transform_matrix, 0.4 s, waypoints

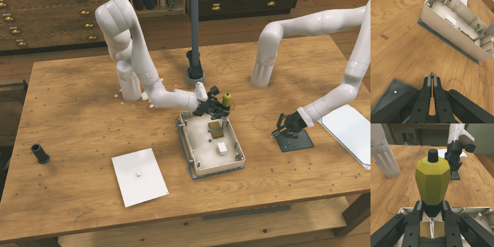R 346 57 158, -7 86 -51, 100 9 1, 33. L 431 287 57, -1 -71 -71, -82 -41 41, 2. Camera 1148 -214 1131, -61 8 -79, 14 99 0
right matrix: -0.053 0.996 -0.073 0.346 0.505 0.090 0.858 0.057 0.861 0.009 -0.508 0.158; gripper: 0.033
left matrix: 0.578 -0.816 -0.007 0.431 -0.580 -0.405 -0.707 0.287 0.574 0.413 -0.707 0.057; gripper: 0.002

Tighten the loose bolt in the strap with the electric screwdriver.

right matrix: -0.054 0.996 -0.071 0.346 0.513 0.089 0.854 0.056 0.857 0.009 -0.515 0.154; gripper: 0.024
left matrix: 0.340 -0.940 0.001 0.428 -0.560 -0.203 -0.803 0.260 0.755 0.273 -0.596 0.059; gripper: 0.000
